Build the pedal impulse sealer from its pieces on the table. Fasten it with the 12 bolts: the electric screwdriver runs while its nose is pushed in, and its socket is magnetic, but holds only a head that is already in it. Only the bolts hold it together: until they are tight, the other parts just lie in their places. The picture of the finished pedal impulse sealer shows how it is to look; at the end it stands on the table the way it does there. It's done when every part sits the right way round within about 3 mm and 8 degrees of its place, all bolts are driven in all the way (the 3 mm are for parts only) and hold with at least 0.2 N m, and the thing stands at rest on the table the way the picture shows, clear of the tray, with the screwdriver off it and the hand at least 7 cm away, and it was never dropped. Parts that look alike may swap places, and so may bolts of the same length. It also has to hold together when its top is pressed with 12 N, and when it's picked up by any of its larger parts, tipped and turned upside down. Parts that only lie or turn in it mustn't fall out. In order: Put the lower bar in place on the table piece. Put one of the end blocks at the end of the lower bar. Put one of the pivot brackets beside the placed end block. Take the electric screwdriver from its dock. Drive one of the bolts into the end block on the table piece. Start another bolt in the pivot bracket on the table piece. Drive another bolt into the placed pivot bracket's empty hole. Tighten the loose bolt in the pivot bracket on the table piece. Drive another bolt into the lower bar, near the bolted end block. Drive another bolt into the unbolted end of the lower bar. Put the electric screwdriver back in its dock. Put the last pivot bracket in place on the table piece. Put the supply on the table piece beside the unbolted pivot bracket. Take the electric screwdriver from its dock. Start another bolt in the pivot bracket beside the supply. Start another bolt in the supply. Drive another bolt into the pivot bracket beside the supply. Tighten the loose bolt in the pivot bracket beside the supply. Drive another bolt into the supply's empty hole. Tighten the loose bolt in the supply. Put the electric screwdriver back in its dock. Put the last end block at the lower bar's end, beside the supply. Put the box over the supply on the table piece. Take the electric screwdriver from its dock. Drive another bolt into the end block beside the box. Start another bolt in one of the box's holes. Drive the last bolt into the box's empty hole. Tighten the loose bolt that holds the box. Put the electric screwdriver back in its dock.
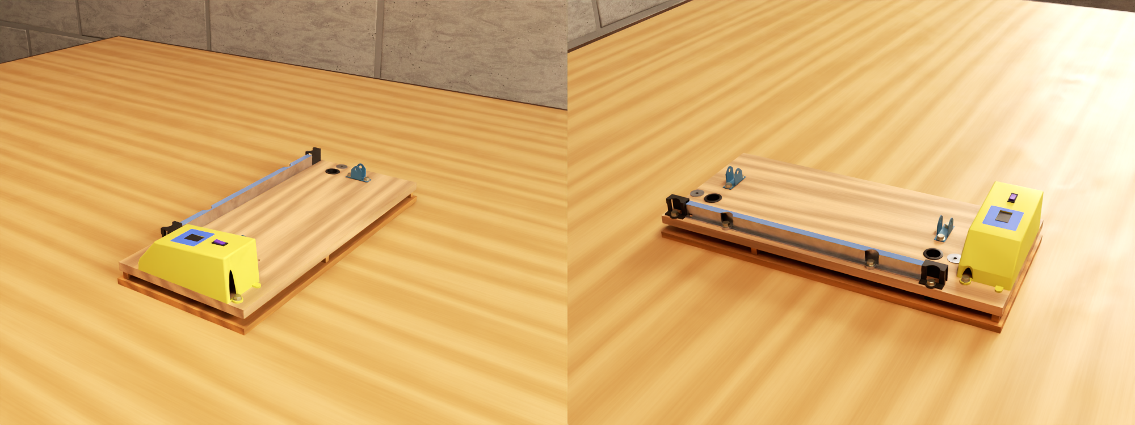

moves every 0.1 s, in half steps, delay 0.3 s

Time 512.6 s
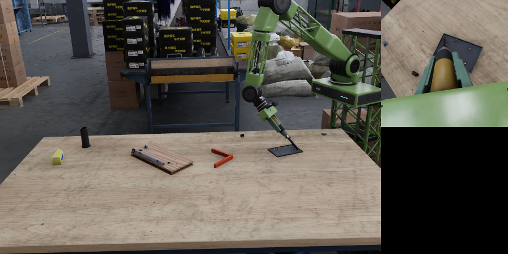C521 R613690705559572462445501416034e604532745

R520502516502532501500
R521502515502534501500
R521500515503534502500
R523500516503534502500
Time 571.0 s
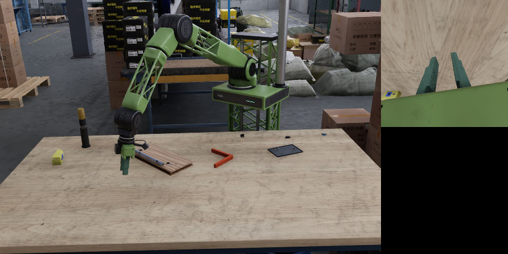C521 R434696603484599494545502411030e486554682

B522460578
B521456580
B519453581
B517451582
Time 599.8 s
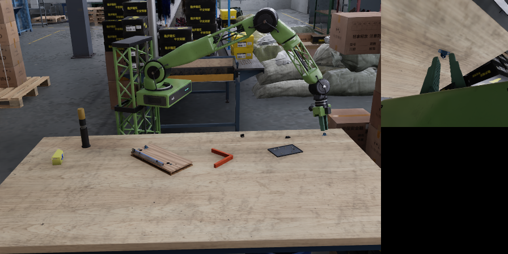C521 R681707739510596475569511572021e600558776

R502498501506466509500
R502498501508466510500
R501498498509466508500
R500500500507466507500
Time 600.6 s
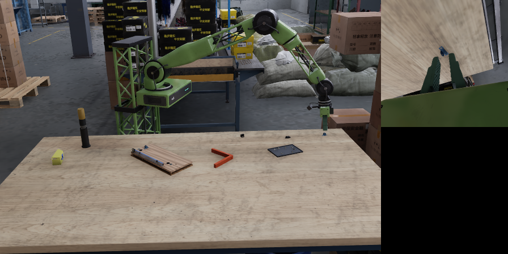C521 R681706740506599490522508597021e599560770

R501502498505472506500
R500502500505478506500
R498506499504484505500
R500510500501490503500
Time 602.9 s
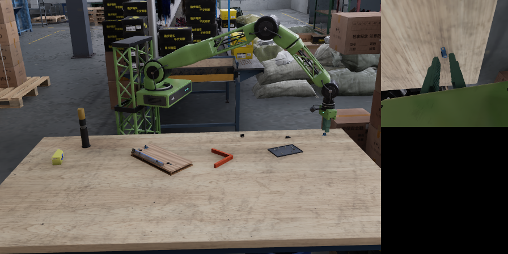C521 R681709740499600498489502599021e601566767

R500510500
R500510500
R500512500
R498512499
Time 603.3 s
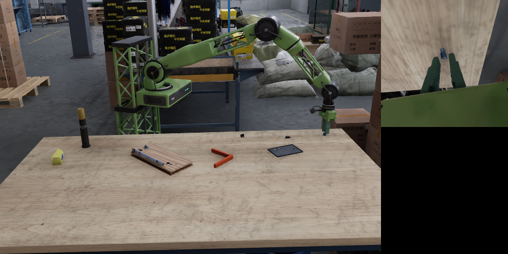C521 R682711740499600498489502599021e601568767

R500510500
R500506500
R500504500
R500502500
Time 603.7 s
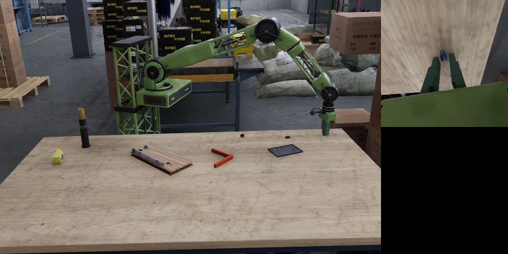C521 R681714740499600498489502599021e602570767

R500502500
R500502500
R500502500
R500502500
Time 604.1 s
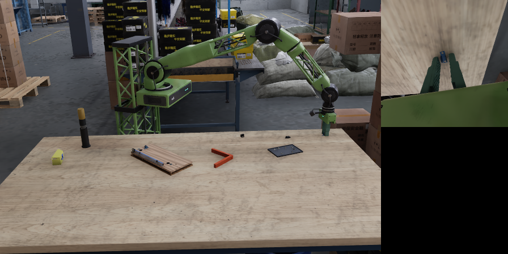C521 R682714740499600498489502599021e602570767

R500502500
R500504500
R500504500
R500504500
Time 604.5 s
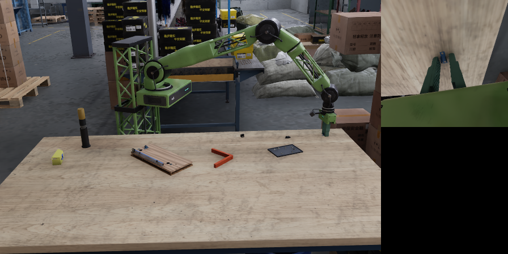C521 R681715740499600498489502599021e602571767

R500506500
R500508500
R500500500
hold
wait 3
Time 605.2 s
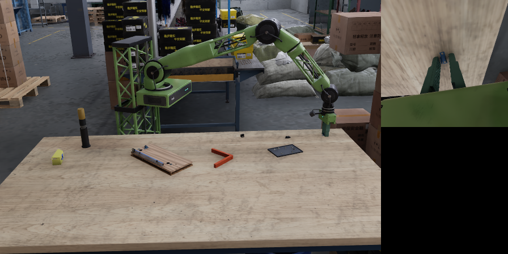C521 R681715740499600498489502599021e602571767

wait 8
R500500500500500500487
hold
hold
hold
hold
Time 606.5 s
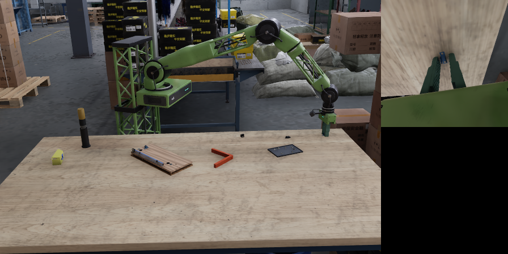C521 R681715740499600498489502599009e602571767

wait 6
R500496500
R500482500
R493464503500498500500
R473450504500490500500
R456446504500482500500
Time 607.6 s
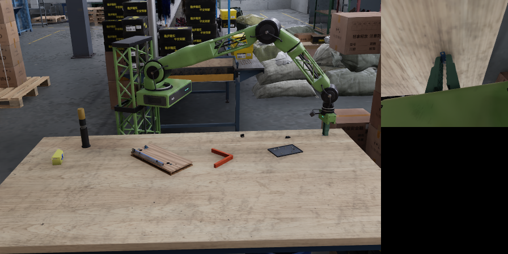C521 R682713740499600498489502599009e602569767

R447452507500474500500
R444464511502468501500
R444470511502466501500
R442470507499466502500
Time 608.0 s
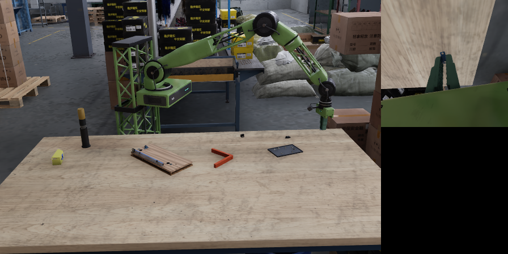C521 R673703741500600498476502597009e596556768

R442470507499466502500
R443472509502466501500
R443474509500466500500
R444470508500466500500
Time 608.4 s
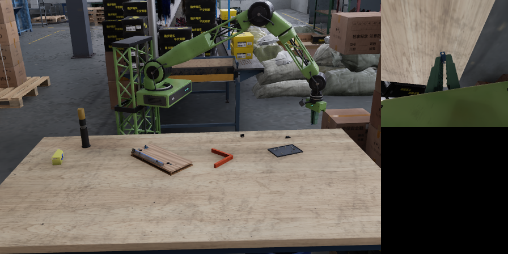C521 R660696743500600498452502588009e589544769

R442468507499466502500
R441470505499466502500
R442470507502466501500
R441470505502466501500
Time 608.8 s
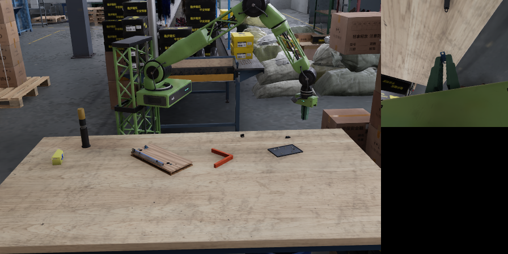C521 R649690745500600498433502574009e582533769

R442470507500468500500
R444470511499468502500
R447472510499468502500
R450476509500470500500
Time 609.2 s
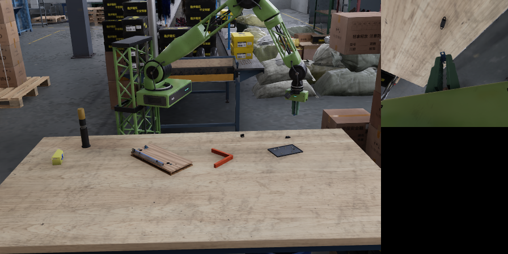C521 R636684746501600499416501554009e574522770

R451478508502476501500
R456478504502484501500
R463482504499490502500
R473486504499492502500
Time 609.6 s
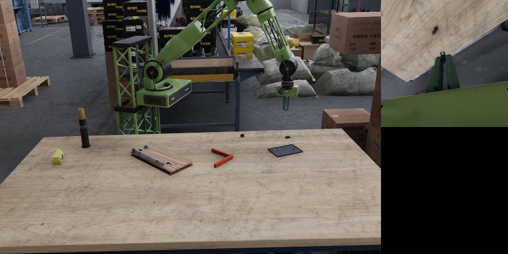C521 R623677749501600499405501531009e567514771

R489494502
R496498499
R500500500
hold
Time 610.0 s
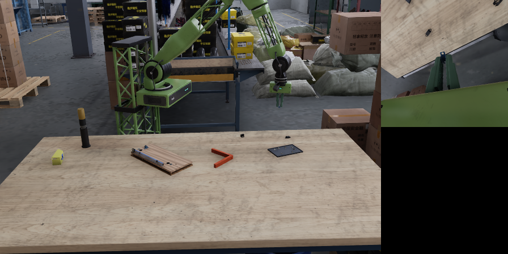C521 R617674750501600499403501525009e563510772

hold
B497499497
B489496488
B479491476
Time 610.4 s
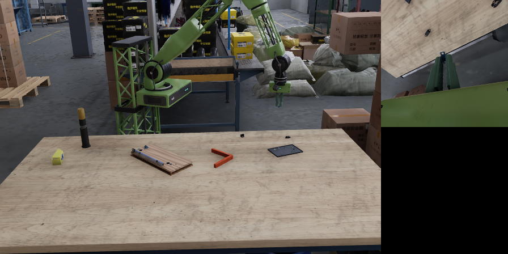C521 R617674749500600499403501525009e563510772

B469486464
R498500499501500498500 B460482454
B453477446
B449472440
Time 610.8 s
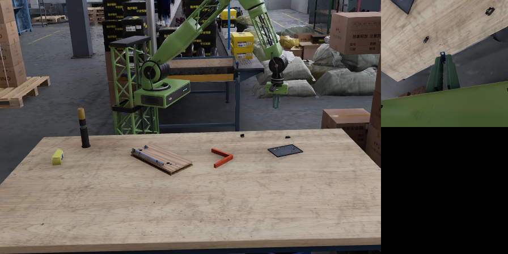C521 R606674740500600499405500530009e550510763

B447468435
B447464433
B449462434
B453461437
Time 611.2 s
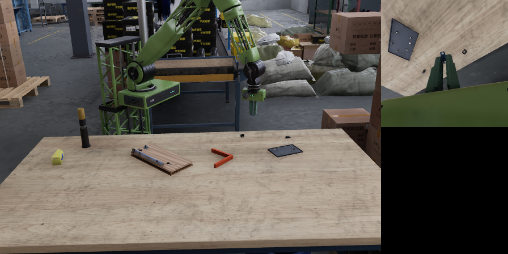C521 R558674708500600499413501549009e512510742

B460462442
B467466449
B474471458
B481477468
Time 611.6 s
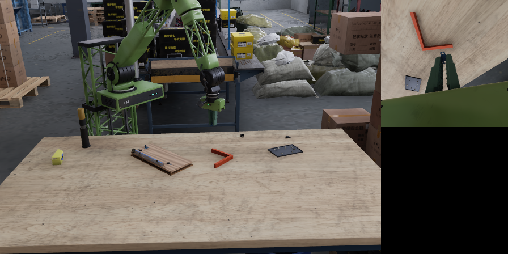C521 R505674679501600499424501565009e466510722

B488485479
R502500501 B495494491
hold
hold
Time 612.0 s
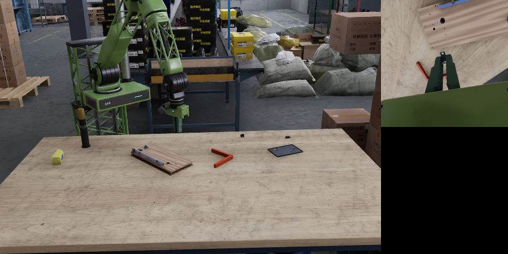C521 R477674667501600499430501572009e441510713

hold
hold
hold
hold
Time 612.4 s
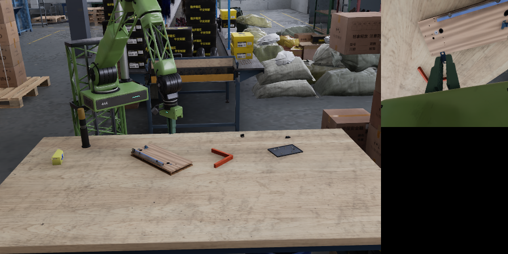C521 R475674667500600499431501572009e441510714

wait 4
R500502500
R500512500e500512500
R500526500e500526500
R500540500e499542502
R500550500e499552502
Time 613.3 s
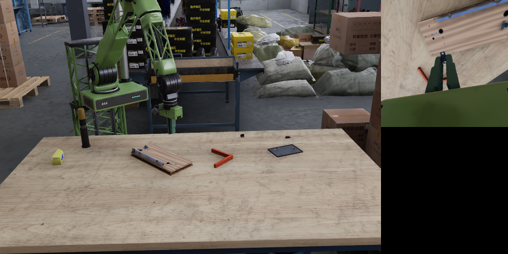C521 R475674667500600499431501572009e440511713

R500558500e499558502
R500558500e497560505
R500552500e494558508
R500544500e492552512
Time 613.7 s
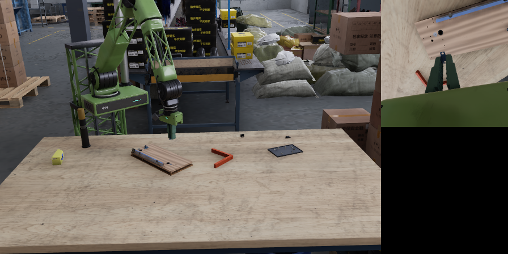C521 R475684667500600499431501572009e441522713

R500532500e492540512
R500516500e492524512
hold
hold
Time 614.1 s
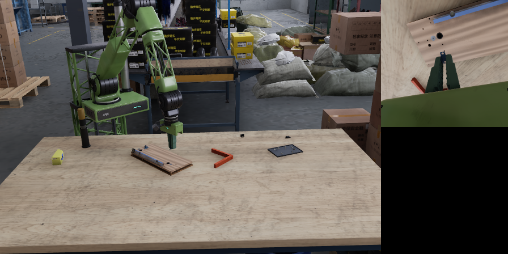C521 R475696667500600499431501572009e441531713

hold
hold
hold
hold
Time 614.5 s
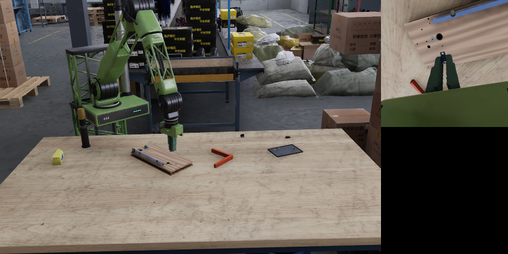C521 R475696667500600499431501572009e440533714

R503512499
R504526501
R506538502
R506542502
R504536501
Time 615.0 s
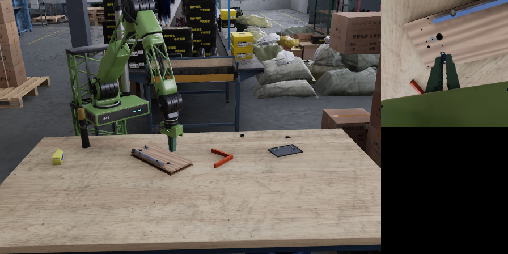C521 R475699667500600499431501572009e442534712

R502528501
R500514500
R500506500
hold
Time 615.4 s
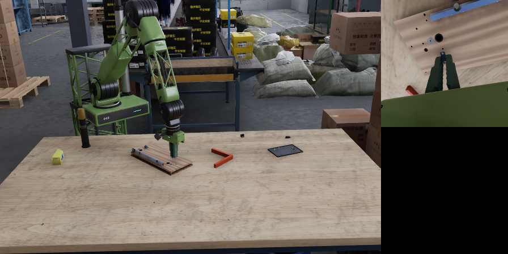C521 R476707667500600499431501572009e445540709

hold
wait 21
R498502499499500502500
R497504498498502503500
R497506498498502503500
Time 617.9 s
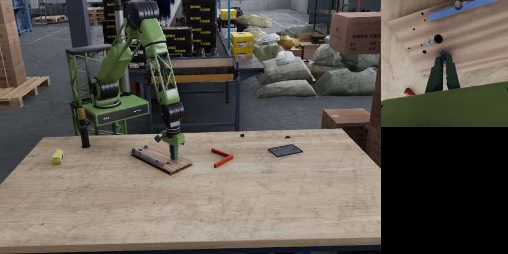C521 R476708667500600499431501572009e445540708

R497506501499502502500
hold
R500502500
R500504500
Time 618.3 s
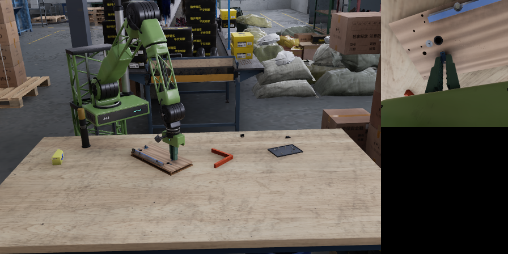C521 R476709667498600497432501573009e446541708

R500504500
R500502500
R500504500
hold
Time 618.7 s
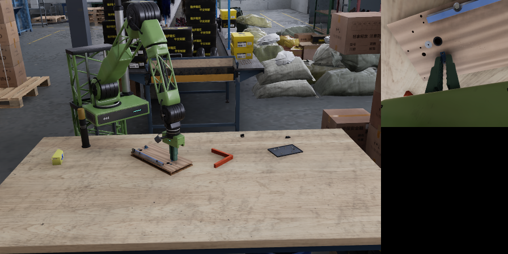C521 R476709667498600497432501573009e446541708

R500506500
R500500500
hold
hold
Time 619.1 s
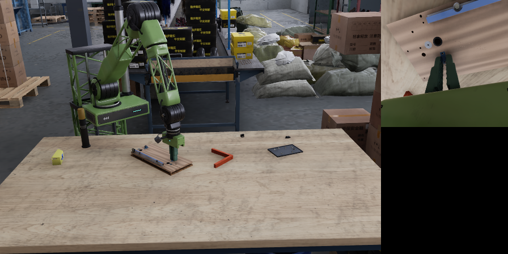C521 R476709667498600497432501573009e446542708

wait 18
R500500500500500500504
hold
R500500500500500500497
hold
hold
hold
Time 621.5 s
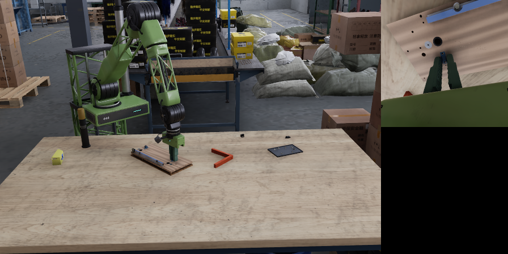C521 R476709667498600497432501573013e446541708

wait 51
R500500500500500500505
R499494502
R499488502
R500482500
R501484498
